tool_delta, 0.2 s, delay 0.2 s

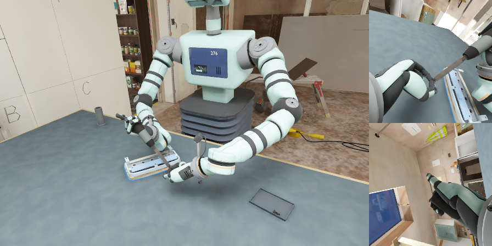R -170 280 650, 18 -92 -35, -81 7 -59, 0, tips 61 77 65, 17 31 73, 4 23 62. L -65 463 599, -39 42 82, 78 -33 54, 0, tips 15 -34 90, 16 -45 91, 5 -38 53. Base. Camera 549, -2 44 90, 100 4 0

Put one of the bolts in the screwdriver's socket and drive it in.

R500500501500500500500t493503501i500499489m500502490 L503500501509499502500t500496498i501506496m500501500 B500500500
